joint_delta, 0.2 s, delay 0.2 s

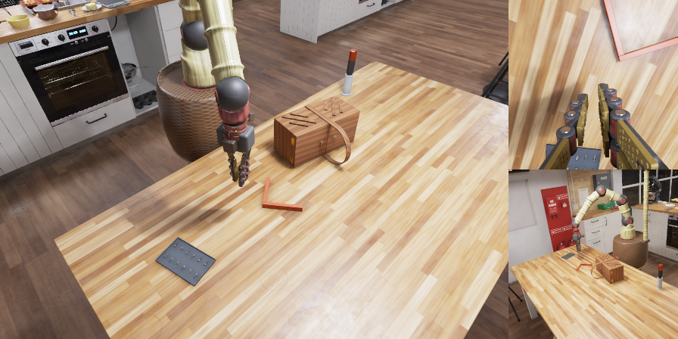R joints 27 15 35 91 1 40 39, 525 -243 915, -1 2 -100, 92 40 0, 14. Torso joints 225. Base. Camera 1090 -684 1587, -55 49 -67, 68 73 -2

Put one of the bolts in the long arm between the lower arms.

R576598473398489526464499
